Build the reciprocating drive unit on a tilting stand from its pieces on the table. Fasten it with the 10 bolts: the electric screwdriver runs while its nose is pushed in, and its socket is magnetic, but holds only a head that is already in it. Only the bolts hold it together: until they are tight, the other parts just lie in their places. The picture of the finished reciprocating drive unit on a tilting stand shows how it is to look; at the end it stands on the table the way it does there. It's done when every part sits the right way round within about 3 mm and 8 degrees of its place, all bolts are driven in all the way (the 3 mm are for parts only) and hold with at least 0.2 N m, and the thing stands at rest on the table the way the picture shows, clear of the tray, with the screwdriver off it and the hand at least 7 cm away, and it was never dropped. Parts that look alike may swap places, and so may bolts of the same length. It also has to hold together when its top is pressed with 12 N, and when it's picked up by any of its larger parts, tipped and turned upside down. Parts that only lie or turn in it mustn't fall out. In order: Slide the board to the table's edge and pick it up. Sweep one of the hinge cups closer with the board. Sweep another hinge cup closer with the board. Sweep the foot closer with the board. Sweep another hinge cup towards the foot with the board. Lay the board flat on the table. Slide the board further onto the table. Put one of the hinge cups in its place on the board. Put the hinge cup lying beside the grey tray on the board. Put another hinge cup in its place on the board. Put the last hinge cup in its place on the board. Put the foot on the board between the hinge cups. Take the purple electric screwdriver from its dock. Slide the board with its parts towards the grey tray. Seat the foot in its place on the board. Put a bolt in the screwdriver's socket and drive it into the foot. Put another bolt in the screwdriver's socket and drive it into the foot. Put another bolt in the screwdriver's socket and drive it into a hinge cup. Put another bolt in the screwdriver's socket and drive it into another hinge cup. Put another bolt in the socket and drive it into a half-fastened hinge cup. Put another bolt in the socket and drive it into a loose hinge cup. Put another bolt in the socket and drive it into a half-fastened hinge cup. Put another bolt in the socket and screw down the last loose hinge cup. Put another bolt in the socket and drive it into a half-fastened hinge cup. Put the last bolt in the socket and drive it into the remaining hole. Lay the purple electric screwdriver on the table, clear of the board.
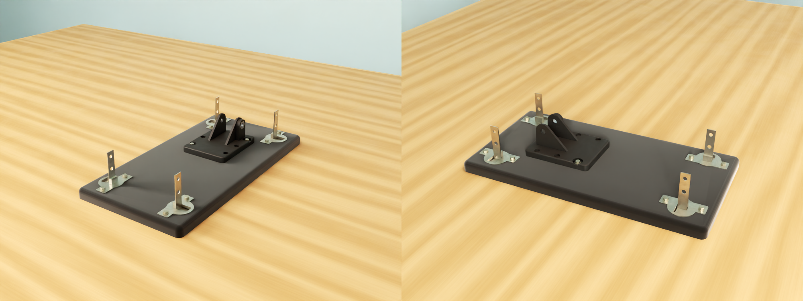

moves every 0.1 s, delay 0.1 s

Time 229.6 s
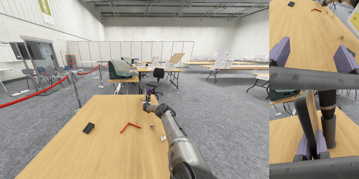C522 R531633492507505600600500493013e546592376 L429603164517509598598493483094e489635093 E420522

hold
hold
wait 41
R499498500
R498498500
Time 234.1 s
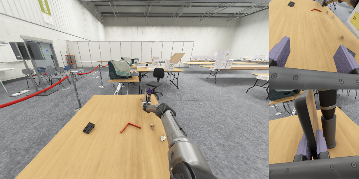C522 R531633492506506600600500494013e546592376 L429603164517509598598493483094e489635093 E420522

R495498500502499500500
R493498500
R491498499502499500500
R490499499
